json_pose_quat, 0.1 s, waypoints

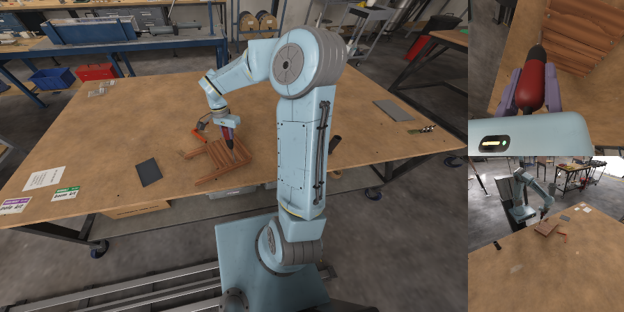R 477 117 217, -22 -11 -97, 69 68 -23, 30. Base. Camera 13 170 675, 60 -12 -79, -20 -98 0
{"arm": {"position": [0.477, 0.117, 0.217], "rotation": [0.084, -0.386, -0.914, 0.093], "gripper": 0.030}, "base": [0.000, 0.000, 0.000]}

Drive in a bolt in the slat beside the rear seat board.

{"arm": {"position": [0.494, 0.135, 0.208], "rotation": [0.110, -0.385, -0.904, 0.151], "gripper": 0.000}}
